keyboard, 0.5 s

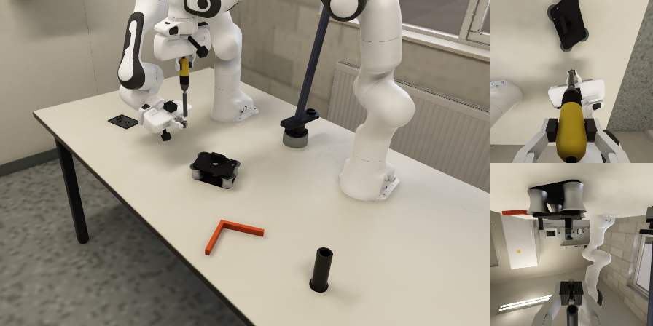R -190 677 1324, 82 21 -53, 55 0 84, 5. L -177 458 1318, 0 100 -1, -72 -1 -70, 31. Camera 818, 2 53 85, 100 -4 0

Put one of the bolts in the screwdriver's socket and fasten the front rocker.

R> x5 L> a1 f10 q14 x31
